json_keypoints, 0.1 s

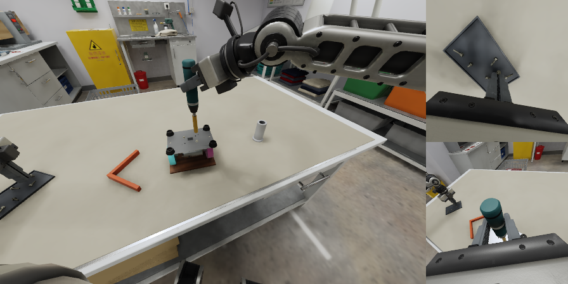R 461 153 287, 30 82 -50, 94 -34 0, 31. L 242 669 32, 0 0 -100, 78 62 0, 3. Base. Head 13 42. Camera 122 19 416, 73 17 -67, 22 -98 0
{"right": {"points": [425.3, 55.0, 346.8, 437.0, 161.5, 287.0, 484.5, 144.2, 286.9]}, "left": {"points": [242.0, 668.8, 152.3, 251.2, 675.7, 32.3, 233.3, 661.5, 32.3]}, "base": [0.0, 0.0, 0.000], "head": [0.224, 0.729]}

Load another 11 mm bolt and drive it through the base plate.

{"right": {"points": [425.0, 54.8, 347.3, 441.3, 159.6, 287.6, 479.6, 145.7, 287.6]}, "left": {"points": [241.2, 669.4, 166.6, 249.3, 675.4, 46.6, 233.6, 663.0, 46.6]}, "head": [0.222, 0.729]}
